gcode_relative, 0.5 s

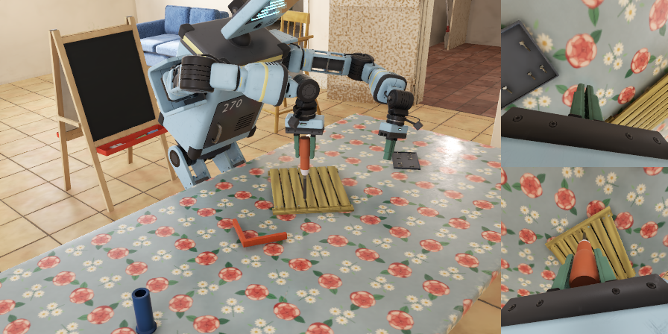R 529 -137 196, 0 2 -100, -86 -50 -1, 34. L 578 274 59, 3 -31 -95, -9 -95 31, 3. Base. Camera 1414 -1212 810, -66 62 -43, 70 71 -4

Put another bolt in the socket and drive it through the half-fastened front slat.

T1 G91 G1 X-0.6 Y-1.5 Z-5.8 A-0.5 B0.1 C0.0 S0.0
T2 G91 G1 X-0.2 Y68.6 Z-21.5 A15.8 B2.7 C29.7 S8.8
